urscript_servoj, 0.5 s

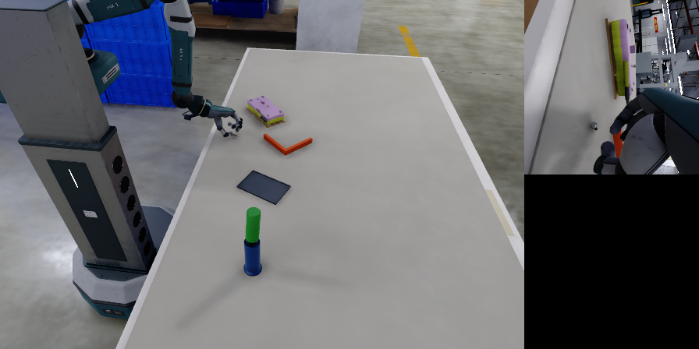R joints 78 67 122 -66 -49, 151 -483 782, -34 -55 -76, 76 -64 12, 6, tips 18 32 107, 18 62 108, 7 43 74. Torso joints 710. Base. Camera -930 -734 1551, 74 10 -66, 14 -99 0
servoj([1.3534, 1.1635, 2.1219, -1.1452, -0.8559])
rq_move(239)
set_thumb([0.018, 0.032, 0.107])
set_index([0.018, 0.062, 0.108])
set_middle([0.007, 0.043, 0.074])
set_torso([0.710])
set_base([0.000, 0.000, 0.0000])

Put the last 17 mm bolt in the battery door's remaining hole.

servoj([1.3128, 1.3363, 2.0751, -1.5015, -1.1522])
rq_move(240)
set_index([0.018, 0.062, 0.107])
set_base([0.000, 0.000, -0.0001])
